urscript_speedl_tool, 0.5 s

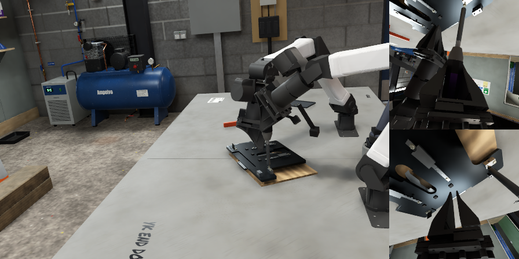R 172 471 1144, -26 96 -11, -17 -16 -97, 11. L 176 371 1059, -60 61 52, -65 0 -76, 30. Camera 540, -3 32 95, 100 10 0

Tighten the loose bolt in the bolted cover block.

speedl(in_tool([0.000, 0.000, 0.000, 0.00, 0.00, 0.00]), a=5) # right
rq_move(218) # right
speedl(in_tool([0.004, 0.001, 0.000, 0.00, 0.01, 0.01]), a=5) # left
rq_move(190) # left
